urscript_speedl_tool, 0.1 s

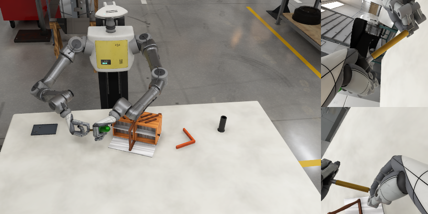R -344 1179 1318, 96 27 3, -19 74 -65, 0, tips 19 44 123, 20 56 124, 7 47 75, -11 45 67. L -270 1156 1202, -6 75 -66, 89 34 31, 0, tips 23 -65 115, 22 -42 71, 6 -40 72, -11 -39 64. Base. Camera 1333, 3 60 80, 100 -5 0

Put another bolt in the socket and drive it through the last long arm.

speedl(in_tool([-0.004, 0.006, -0.004, 0.08, -0.05, 0.05]), a=5) # right
rq_move(255) # right
set_thumb([0.000, 0.000, 0.000]) # right
set_index([0.000, 0.000, 0.000]) # right
set_middle([0.000, 0.000, 0.000]) # right
set_ring([0.000, 0.000, 0.000]) # right
speedl(in_tool([0.000, 0.000, 0.000, 0.00, 0.00, 0.00]), a=5) # left
rq_move(255) # left
set_thumb([0.000, 0.000, 0.000]) # left
set_index([0.000, 0.000, 0.000]) # left
set_middle([0.000, 0.000, 0.000]) # left
set_ring([0.000, 0.000, 0.000]) # left
set_base([0.000, 0.000, 0.00])
